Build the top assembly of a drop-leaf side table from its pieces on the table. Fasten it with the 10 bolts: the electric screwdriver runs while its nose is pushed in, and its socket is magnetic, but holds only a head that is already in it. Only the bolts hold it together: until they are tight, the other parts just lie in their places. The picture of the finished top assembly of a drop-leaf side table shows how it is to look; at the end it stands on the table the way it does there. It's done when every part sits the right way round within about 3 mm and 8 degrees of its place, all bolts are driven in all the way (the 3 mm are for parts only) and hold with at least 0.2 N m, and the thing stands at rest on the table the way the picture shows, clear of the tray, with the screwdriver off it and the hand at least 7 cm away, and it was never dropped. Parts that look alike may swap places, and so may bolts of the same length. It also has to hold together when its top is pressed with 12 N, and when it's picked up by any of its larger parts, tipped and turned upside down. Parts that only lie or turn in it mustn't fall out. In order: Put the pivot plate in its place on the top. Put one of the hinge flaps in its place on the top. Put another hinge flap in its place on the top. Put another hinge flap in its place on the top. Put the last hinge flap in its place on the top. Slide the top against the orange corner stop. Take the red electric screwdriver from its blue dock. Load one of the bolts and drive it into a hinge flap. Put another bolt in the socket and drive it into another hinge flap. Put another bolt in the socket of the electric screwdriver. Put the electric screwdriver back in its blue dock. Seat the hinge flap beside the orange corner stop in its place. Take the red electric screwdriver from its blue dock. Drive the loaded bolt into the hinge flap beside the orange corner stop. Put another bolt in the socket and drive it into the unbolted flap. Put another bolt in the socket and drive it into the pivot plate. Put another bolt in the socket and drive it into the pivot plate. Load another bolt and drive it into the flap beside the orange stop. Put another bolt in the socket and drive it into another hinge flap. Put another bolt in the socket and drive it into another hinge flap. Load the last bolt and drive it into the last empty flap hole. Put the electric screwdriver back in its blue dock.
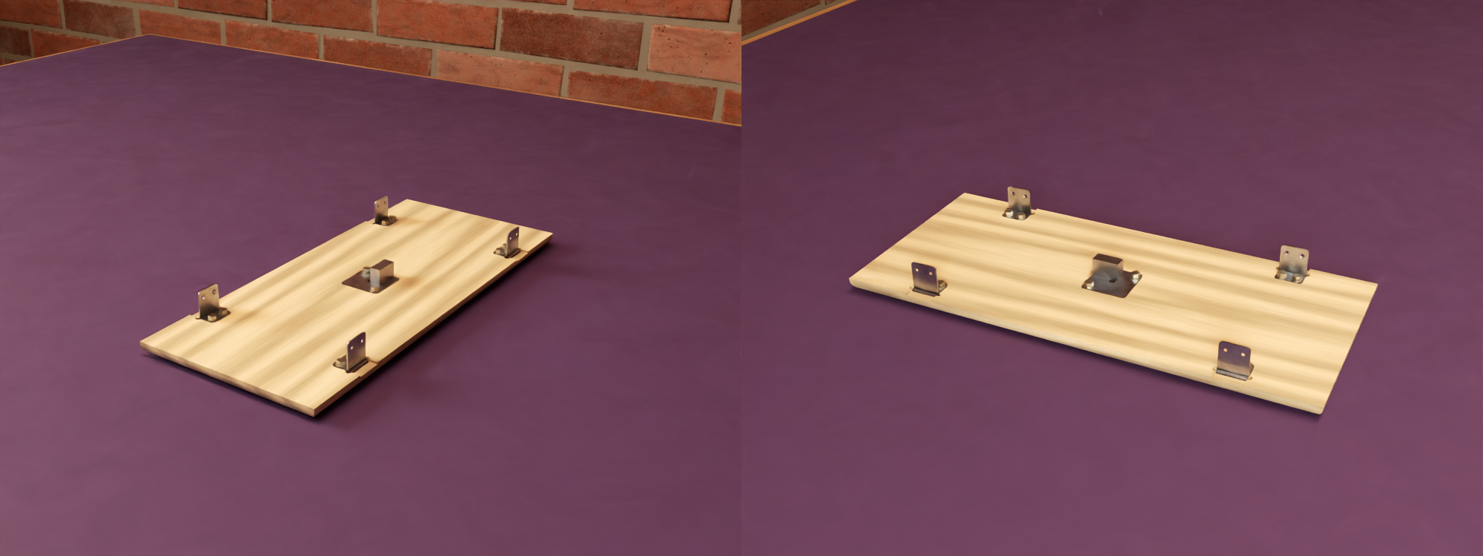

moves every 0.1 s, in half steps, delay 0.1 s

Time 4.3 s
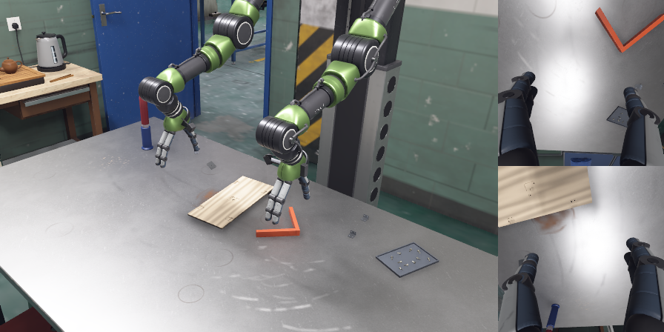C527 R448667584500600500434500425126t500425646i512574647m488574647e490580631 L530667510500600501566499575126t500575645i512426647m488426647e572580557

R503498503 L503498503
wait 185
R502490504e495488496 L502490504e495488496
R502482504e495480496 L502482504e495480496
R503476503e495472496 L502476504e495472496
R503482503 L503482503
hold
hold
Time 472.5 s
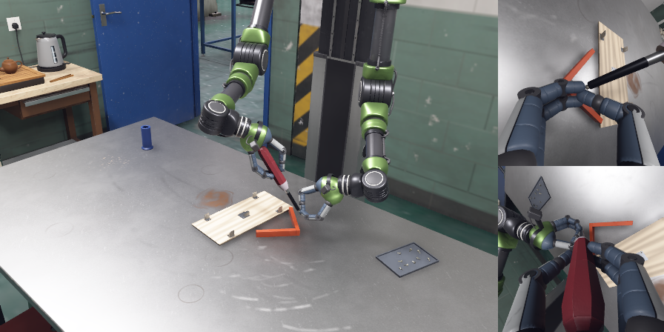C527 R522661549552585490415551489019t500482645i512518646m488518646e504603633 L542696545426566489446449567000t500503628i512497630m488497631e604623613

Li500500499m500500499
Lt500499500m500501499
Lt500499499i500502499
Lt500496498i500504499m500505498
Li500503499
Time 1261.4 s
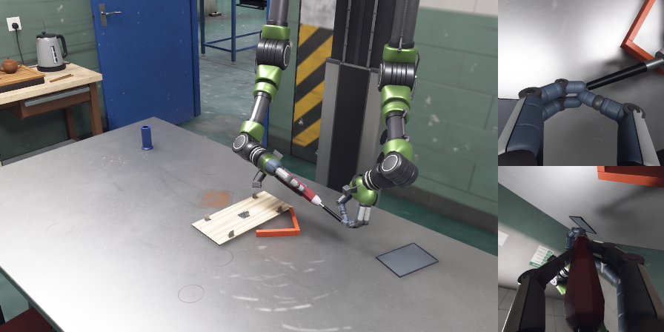C527 R542677549578542454518555582019t500482644i512518646m488517645e523602646 L573696531465593492452490587000t500503628i512497630m488495630e614605596

Lt500500501i500499500m500501500
Lt500499500i500499500
hold
Lt500499499
hold
hold
Lm500502499
Lt500499499
hold
Li500501500
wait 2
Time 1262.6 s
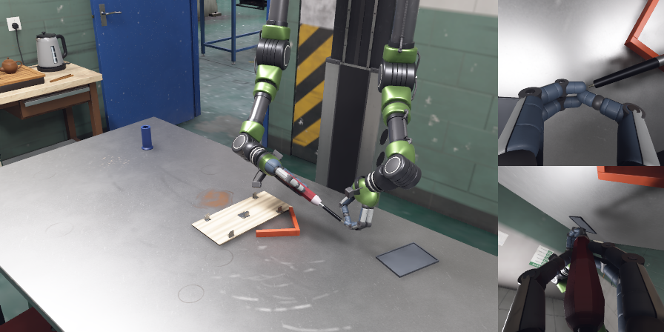C527 R541676549578542454518555582019t500482644i512518646m488517645e523602646 L575696531465593492452490587000t500503629i512498630m488495630e613605595

hold
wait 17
R496496505 L502500501t500501500i500498500m500500499
R488492508500500503500 L504500501t500506501i500493501m500496501
R471486509502498510500 L507502498t500510501i500489501m500492501
R451480511504494517500 L507502498t500510501i500490501m500492501
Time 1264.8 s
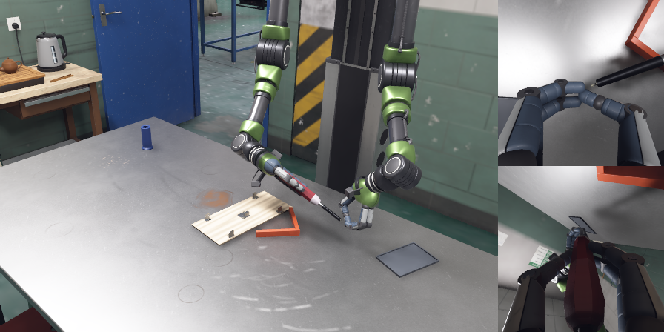C527 R540676550578543455517555582019t500482644i512518646m488517645e523602647 L575697530465593492452490587000t500507629i512495630m488493630e613605595

R428474510508490528500
R408470509513486537500 L503500500t500503500
R391466504515482547500
R381468504517480554500 Li500499500
R377468503517478557500
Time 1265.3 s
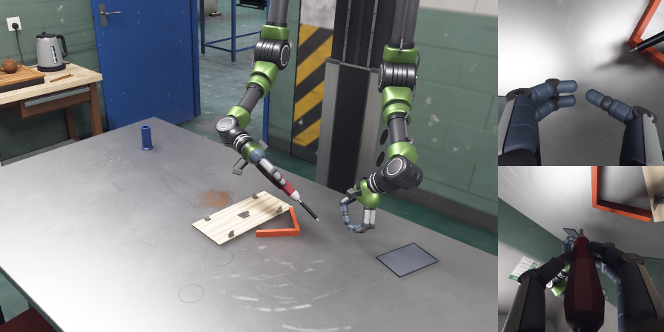C527 R525672551570562465498551586019t500482644i512518646m488517645e522603652 L576697530465593491452490587011t500515630i512487631m488486631e613605594

R374466503519478558500
R373464504519478558500
R373464507520478559500
R373466507519478558500
R376468510519478558500
